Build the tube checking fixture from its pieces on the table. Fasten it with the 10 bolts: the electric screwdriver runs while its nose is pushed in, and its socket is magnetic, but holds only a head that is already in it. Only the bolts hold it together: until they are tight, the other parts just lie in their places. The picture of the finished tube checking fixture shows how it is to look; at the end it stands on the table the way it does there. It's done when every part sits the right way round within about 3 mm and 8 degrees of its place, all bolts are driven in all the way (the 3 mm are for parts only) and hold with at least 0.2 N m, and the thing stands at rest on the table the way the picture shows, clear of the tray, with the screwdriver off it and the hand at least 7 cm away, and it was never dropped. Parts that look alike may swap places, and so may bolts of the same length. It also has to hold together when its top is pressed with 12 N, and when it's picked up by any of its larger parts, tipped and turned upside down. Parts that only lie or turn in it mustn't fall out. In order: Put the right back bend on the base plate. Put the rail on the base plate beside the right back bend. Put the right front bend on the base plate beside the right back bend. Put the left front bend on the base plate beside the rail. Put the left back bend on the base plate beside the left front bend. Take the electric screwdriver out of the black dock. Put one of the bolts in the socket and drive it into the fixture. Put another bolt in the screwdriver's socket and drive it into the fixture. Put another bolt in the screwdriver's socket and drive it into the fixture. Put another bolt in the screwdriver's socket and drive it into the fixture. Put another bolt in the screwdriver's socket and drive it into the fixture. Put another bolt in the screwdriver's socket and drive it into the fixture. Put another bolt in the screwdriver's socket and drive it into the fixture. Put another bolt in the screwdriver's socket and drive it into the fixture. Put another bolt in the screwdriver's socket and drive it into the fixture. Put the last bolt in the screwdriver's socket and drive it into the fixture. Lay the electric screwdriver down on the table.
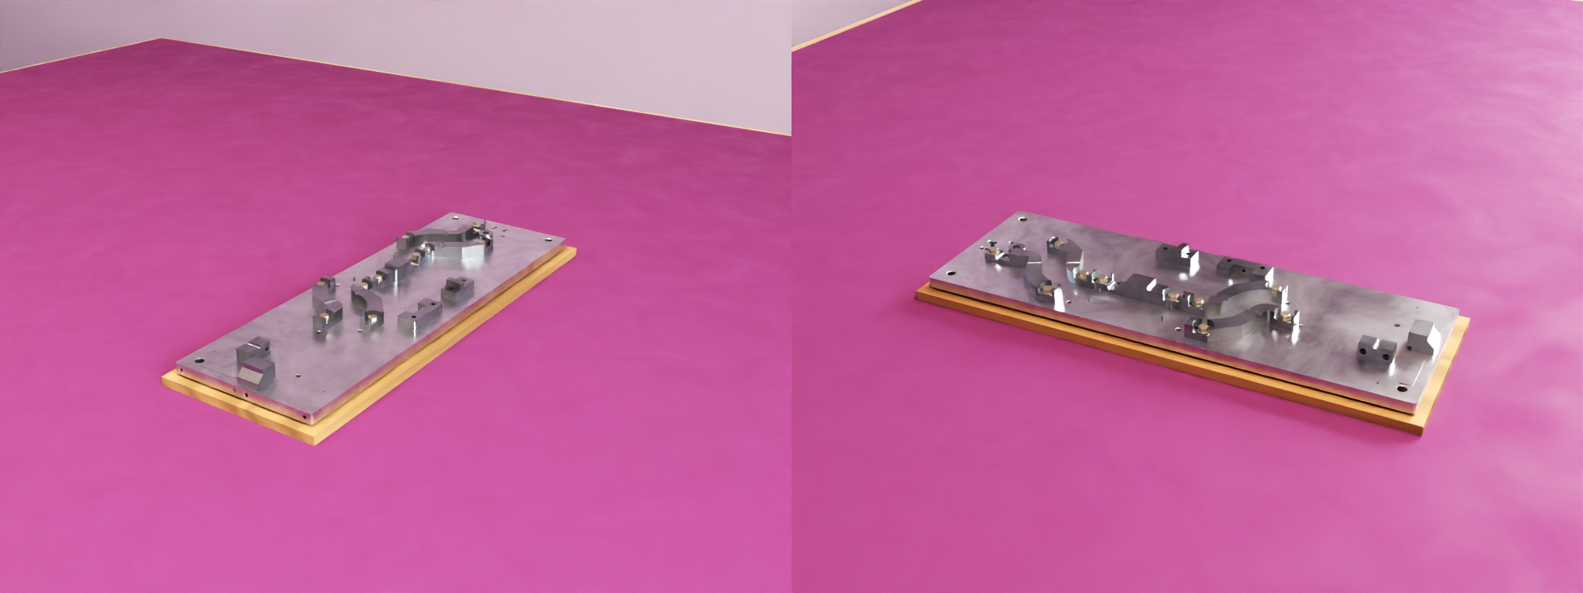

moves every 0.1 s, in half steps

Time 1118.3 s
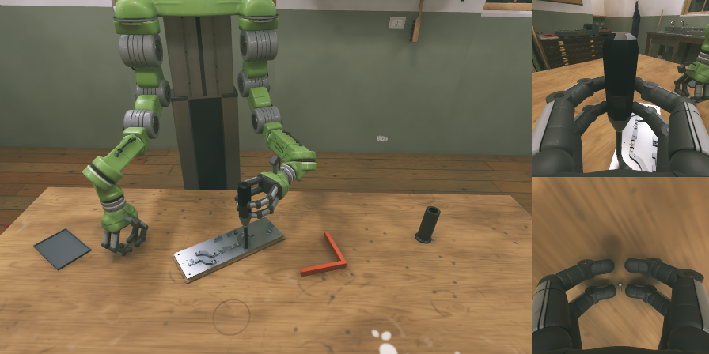C533 R398679425509599494448500415011t518486630i518513630m482513631r482487631e396616508 L486634424434513426426502567027t518521646i518478646m482478645r482521645e499626542

Li501543476m501541477r501458475
Li501543476m501541477r501458475
Li501543476m501541477r501458475
Li501543476m501541477r501458475
Li501543476m501541477r501458475
Li501543476m501541477r501458475
Li501543476m501541477r501458475
Li501543476m501541477r501458475
Li501543476m501541477r501458475
Li501543476m501541477r501458475
Li501543476m501541477r501458475
Li501543476m501541477r501458475
Li501543476m501541477r501458475
Li501543476m501541477r501458475
Li501543476m501541477r501458475
Li501543476m501541477r501458475
Li501543476m501541477r501458475
Li501543476m501541477r501458475
Li501543476m501541477r501458475
Li501543476m501541477r501458475
Li501543476m501541477r501458475
Li501543476m501541477r501458475
Li501543476m501541477r501458475
Li501543476m501541477r501458475
Li501543476m501541477r501458475
Li501543476m501541477r501458475
Li501543476m501541477r501458475
Li501543476m501541477r501458475
Lt500470485m501541477r501458475
Lm501541477r501458475
R500498500m500501500 Lm501541477r501458475
R497496501 L499504502m501541477r501458475
R496492505501500503500 L499500502m501541477r501458475
R486490511506498507500 L501494503m501541477r501458475
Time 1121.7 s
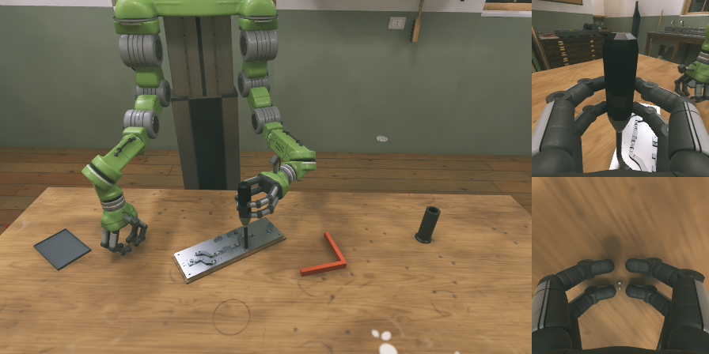C533 R398679426509599494448500415011t518486630i518514630m482514631r482486631e395616508 L486634424434513426426502567027t518521646i518478646m482478645r482521645e499626542

R479492517509498513500m500499499 L501488503m501541477r501458475
R474496519509500515500 L501482503m501541477r501458475
R476500520509500515500r500501499 L501472503m501541477r501458475
R483504514507500510500t500501500i500499500m500499500r500501500 L501460503m501542477r501458475
